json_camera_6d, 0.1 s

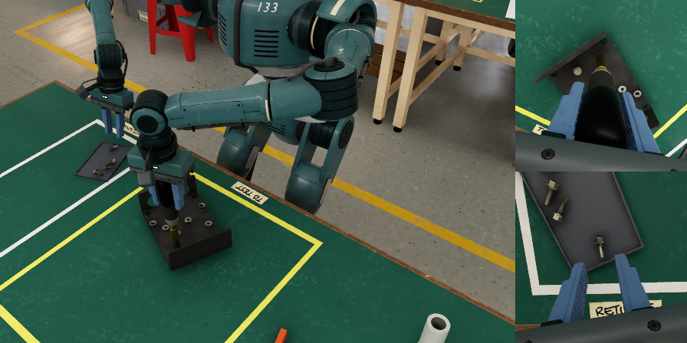R -389 -111 1375, -8 86 51, -88 -30 37, 30. L -174 56 989, 2 74 67, -95 -20 25, 36. Base. Camera 867, -1 -76 -65
{"right": {"position": [-0.389, -0.111, 1.375], "rotation": [-0.467, 0.420, -0.779, -0.881, -0.298, 0.367], "gripper": 0.030}, "left": {"position": [-0.174, 0.056, 0.989], "rotation": [-0.317, 0.638, -0.702, -0.948, -0.198, 0.248], "gripper": 0.036}, "base": [0.000, 0.000, 0.000]}

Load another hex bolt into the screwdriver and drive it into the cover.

{"right": {"position": [-0.389, -0.111, 1.375], "rotation": [-0.467, 0.420, -0.778, -0.881, -0.298, 0.367], "gripper": 0.030}, "left": {"position": [-0.173, 0.060, 0.993], "rotation": [-0.317, 0.638, -0.702, -0.948, -0.198, 0.248], "gripper": 0.000}, "base": [0.000, 0.000, 0.000]}
